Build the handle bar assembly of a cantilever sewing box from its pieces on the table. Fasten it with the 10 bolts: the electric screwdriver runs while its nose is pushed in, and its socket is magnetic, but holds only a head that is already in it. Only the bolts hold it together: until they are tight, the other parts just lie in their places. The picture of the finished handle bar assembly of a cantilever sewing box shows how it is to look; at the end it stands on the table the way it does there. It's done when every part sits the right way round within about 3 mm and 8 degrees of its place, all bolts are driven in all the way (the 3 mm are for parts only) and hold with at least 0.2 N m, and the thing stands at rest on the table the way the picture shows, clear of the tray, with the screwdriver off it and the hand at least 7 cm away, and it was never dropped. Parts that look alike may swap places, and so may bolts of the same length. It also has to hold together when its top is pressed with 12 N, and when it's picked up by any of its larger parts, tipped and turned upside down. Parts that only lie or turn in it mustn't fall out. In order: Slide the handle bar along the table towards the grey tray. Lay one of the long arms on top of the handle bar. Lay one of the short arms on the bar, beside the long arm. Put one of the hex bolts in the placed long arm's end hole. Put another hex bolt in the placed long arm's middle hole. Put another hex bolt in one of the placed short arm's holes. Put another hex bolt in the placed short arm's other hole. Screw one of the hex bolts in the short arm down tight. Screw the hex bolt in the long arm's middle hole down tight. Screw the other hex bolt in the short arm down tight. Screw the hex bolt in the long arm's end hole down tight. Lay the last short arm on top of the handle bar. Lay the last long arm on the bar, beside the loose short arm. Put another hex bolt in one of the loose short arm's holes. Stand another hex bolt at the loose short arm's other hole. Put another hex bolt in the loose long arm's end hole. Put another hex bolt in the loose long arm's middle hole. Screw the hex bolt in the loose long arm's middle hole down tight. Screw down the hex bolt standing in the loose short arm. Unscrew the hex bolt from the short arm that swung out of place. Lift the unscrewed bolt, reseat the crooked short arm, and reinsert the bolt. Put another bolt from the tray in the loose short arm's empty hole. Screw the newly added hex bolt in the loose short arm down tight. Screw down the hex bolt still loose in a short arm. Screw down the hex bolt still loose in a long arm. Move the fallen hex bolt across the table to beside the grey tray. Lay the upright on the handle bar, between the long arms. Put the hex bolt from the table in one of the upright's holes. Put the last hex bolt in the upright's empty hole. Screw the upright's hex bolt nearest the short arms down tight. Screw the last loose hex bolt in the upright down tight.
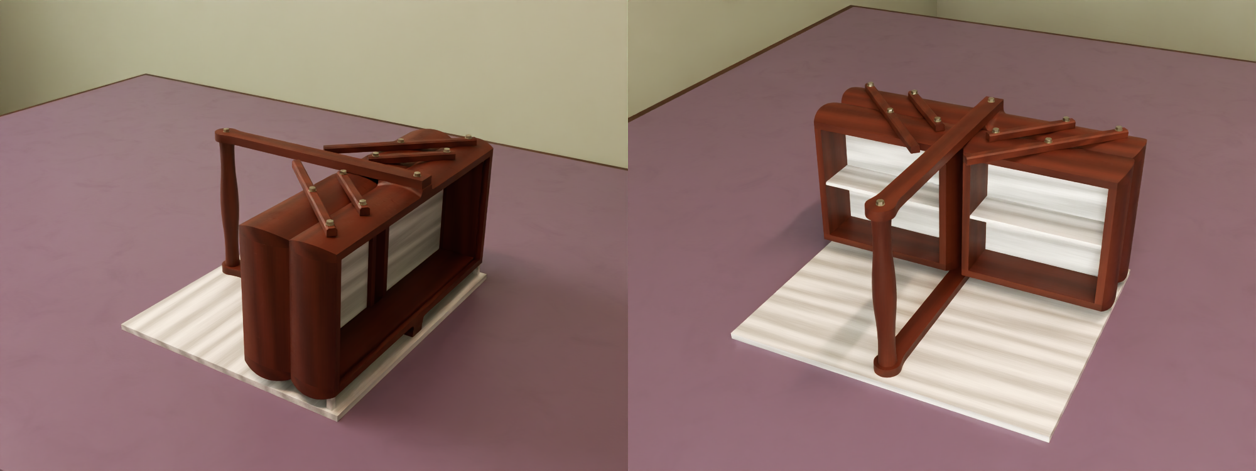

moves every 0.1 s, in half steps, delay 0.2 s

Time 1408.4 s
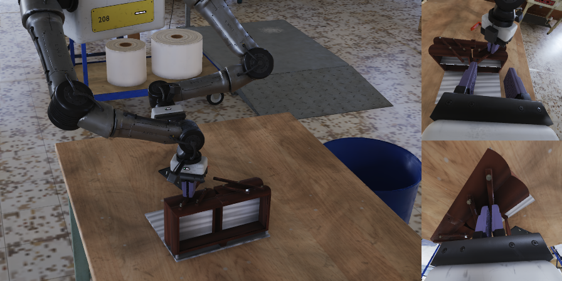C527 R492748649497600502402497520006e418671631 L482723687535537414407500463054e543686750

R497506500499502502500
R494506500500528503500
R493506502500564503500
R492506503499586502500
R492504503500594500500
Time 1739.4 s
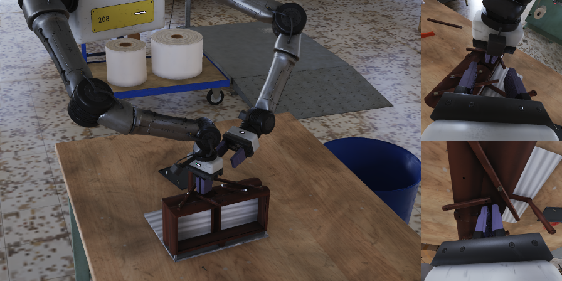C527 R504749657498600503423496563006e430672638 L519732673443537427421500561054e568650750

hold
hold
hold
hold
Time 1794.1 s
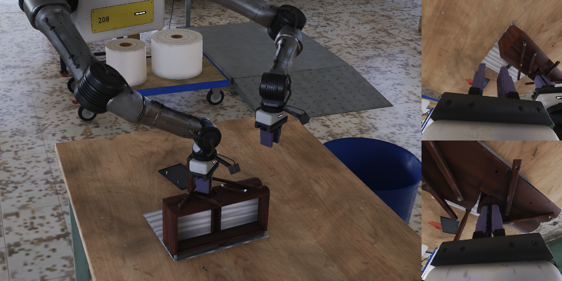C527 R503749654499600496485496401006e438659634 L551722684500600503440503420026e567656761

R503502500498592499500e493512502
R503502500498618499500
R504500501501622498500
R502500501501620498500e489518504
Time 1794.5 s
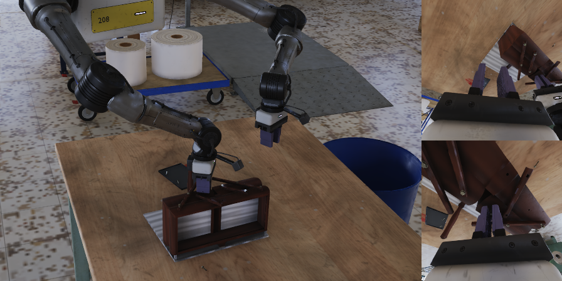C527 R503749654497600497453496412015e437661634 L551722684500600503440503420026e567656761

R500500500500620500500
R501500498500620500500
R500502500500618500500
R499500502499618502500e491518508
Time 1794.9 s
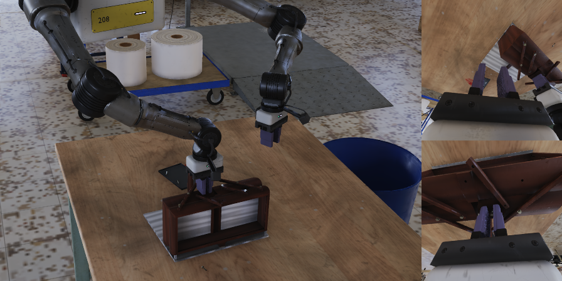C527 R503749656496600500402497483010e434665635 L551722684500600503440503420026e567656761

R500500500499620502500
R501500498500620500500
R500500500500618500500
R499500502500618500500e489522509
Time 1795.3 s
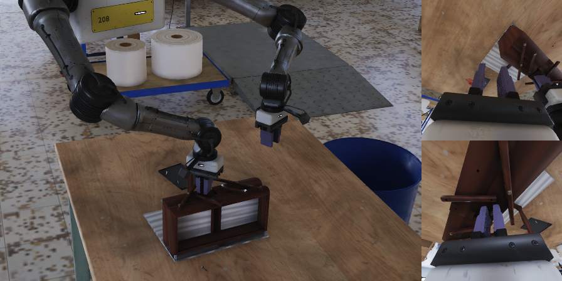C527 R504749657497600503418496557010e431670637 L551722683500600503440503420026e567656761

R500500500500620500500
R500500500500620500500
R500500500500620500500
R500500500500620500500e488524516
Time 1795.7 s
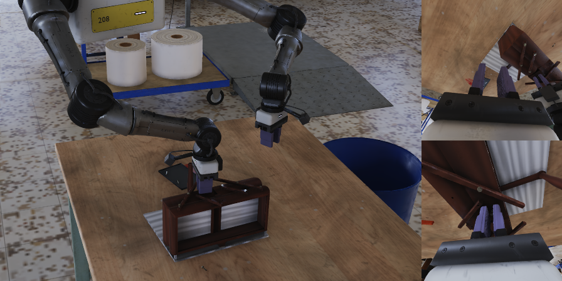C527 R506749657501600504504496600010e428676640 L551722684500600503440503420026e567656761

R500500500500618500500
R500500500499618502500
R500502503500620500500
R502502501498620499500e491526522
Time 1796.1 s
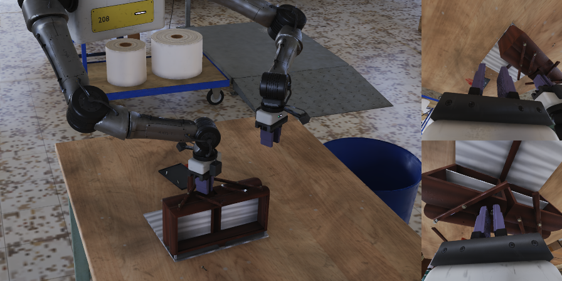C527 R506749655504600503574495567010e426681644 L551722683500600503440503420026e567656761

R500500500500618500500
R500498500500618500500
R500500500500620500490
R500502500500618500500e495526533
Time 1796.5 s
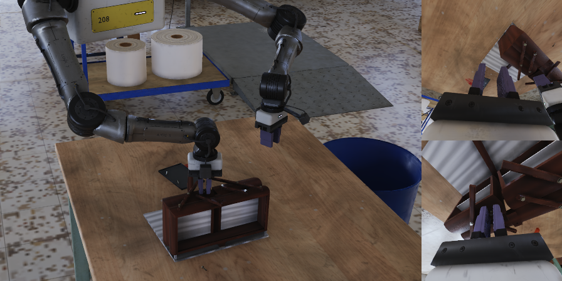C527 R506749654504600499596496473010e424688650 L551722683500600503440503420026e567656761

R498502499499596502500
R500500500499550502500
R501500498498514499500
R501500498
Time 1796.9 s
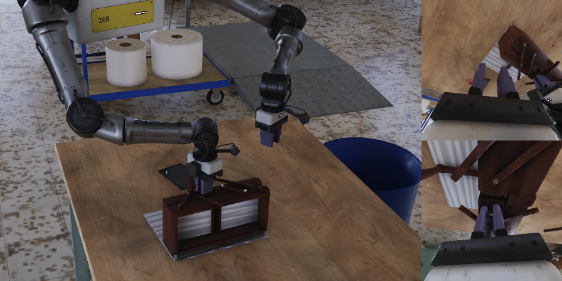C527 R504749653502600497560497420006e423692656 L551722684500600503440503420026e567656761

hold
hold
hold
hold
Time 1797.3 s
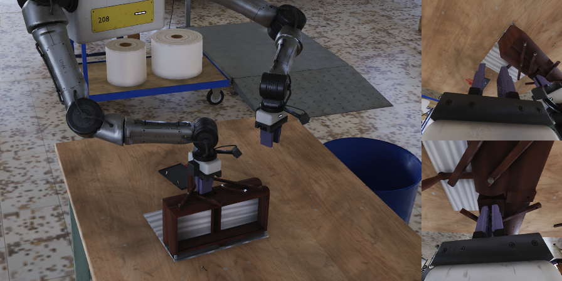C527 R504749653502600497559496419006e423692656 L551722684500600504440503420026e567656761

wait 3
R501500498500482500500
R501500498500436500500
R501500498500396500500e505474464
R501500498500382500500
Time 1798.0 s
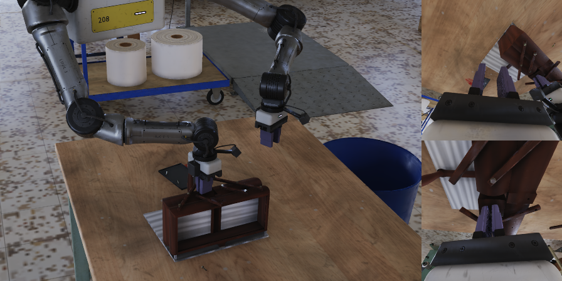C527 R505749653503600498581496442006e423691654 L551722684500600504440503420026e567656761

R500500500500380500500
R500500500500380500500e508470470
R500500500500380500500
R500500500500380500500
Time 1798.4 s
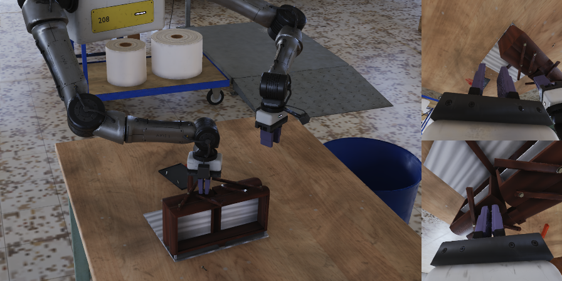C527 R506749654504600501596496527006e425685647 L551722684500600503440503420026e567656761

R500500500500380500500e511468475
R500500500500382500500
R500500500500382500500
R500500500500382500500
